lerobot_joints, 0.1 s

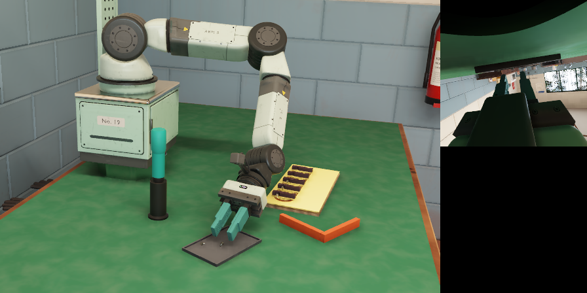R joints -15 87 -43 100 -45 25 -28, 358 -371 34, -22 -88 -43, 97 -24 0, 27. Camera 577 -1385 552, -21 93 -31, 97 24 4
{"j1.pos": -15.3, "j2.pos": 87.5, "j3.pos": -43.0, "j4.pos": 100.5, "j5.pos": -45.1, "j6.pos": 25.2, "j7.pos": -27.5, "grip.pos": 29}

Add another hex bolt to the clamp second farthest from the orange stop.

{"j1.pos": -15.3, "j2.pos": 89.1, "j3.pos": -42.5, "j4.pos": 98.9, "j5.pos": -44.4, "j6.pos": 26.8, "j7.pos": -26.9, "grip.pos": 26}
